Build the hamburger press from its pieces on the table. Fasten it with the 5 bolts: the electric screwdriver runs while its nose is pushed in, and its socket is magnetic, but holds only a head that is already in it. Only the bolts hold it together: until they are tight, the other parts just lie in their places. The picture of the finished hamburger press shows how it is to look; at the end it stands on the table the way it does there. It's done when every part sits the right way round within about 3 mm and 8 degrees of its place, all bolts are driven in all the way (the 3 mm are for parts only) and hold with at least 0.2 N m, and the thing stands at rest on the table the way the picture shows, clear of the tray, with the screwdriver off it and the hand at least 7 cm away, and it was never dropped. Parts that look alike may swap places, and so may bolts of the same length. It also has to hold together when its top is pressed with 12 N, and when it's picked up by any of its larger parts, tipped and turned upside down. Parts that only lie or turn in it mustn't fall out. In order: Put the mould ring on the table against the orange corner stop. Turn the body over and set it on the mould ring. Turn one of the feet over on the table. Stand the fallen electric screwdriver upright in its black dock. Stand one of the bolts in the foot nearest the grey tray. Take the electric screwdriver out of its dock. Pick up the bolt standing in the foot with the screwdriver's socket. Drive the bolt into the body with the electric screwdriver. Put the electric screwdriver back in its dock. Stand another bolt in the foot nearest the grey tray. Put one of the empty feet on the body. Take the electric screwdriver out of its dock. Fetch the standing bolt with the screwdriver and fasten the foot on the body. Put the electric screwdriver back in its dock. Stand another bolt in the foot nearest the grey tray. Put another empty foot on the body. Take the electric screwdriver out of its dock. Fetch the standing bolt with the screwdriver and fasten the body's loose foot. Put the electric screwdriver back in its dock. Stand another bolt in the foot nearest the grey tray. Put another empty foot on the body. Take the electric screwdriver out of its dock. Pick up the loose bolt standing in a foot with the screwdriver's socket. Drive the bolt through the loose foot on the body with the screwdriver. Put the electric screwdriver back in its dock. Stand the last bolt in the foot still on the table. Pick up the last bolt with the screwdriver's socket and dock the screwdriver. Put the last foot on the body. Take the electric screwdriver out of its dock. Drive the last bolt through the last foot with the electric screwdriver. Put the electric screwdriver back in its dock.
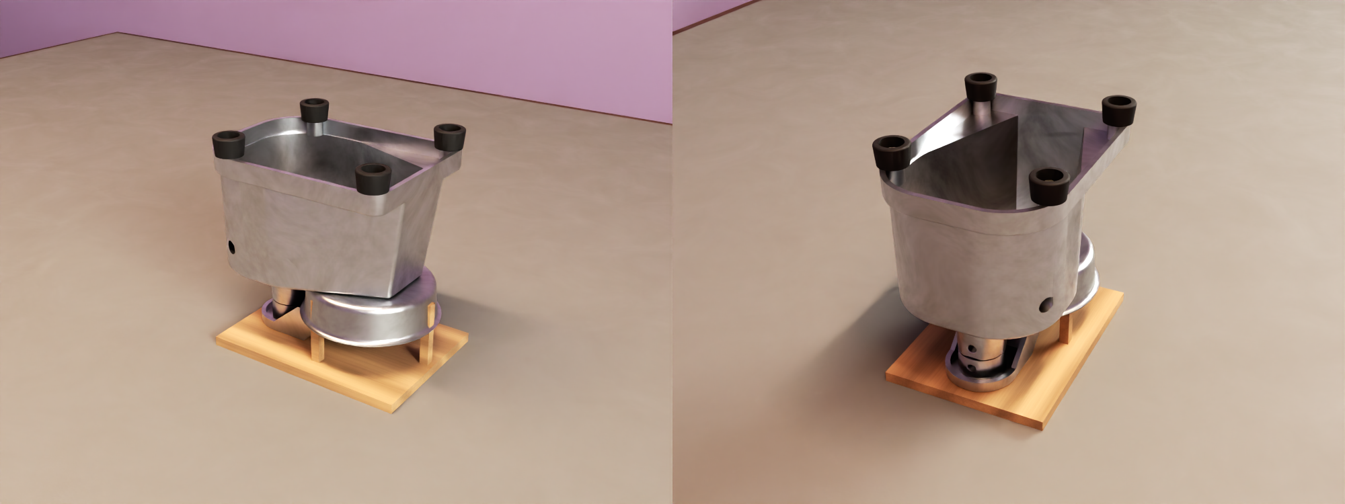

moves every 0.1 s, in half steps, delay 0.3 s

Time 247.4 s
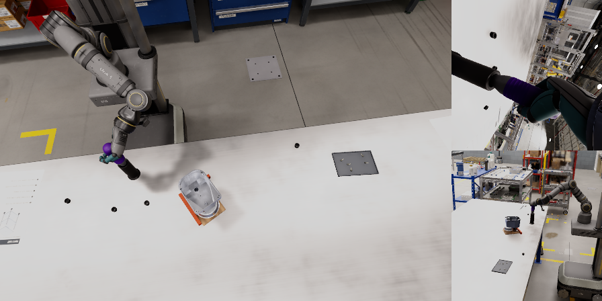C562 R397675337417553484518498402000t515533602i517544603m503545603e372620417

Rt500499500i500502500m500502500
R498498501t500499500i500502500m500503500
Rt500498499i500503500m500504500
Rt499492500i500509501m500510501
Rt498485501i500516501m500515501
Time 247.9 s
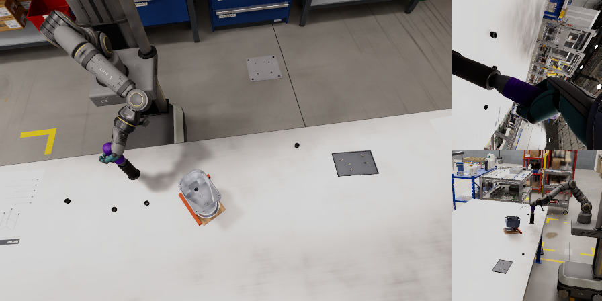C562 R396675337416552484518498402003t515531603i517546603m503546603e372620417

Rt498480502i500520502m500518502
Rt499478502i500521501m500520501
Rt499479501i500520501m500520501
Ri500514500m500515500
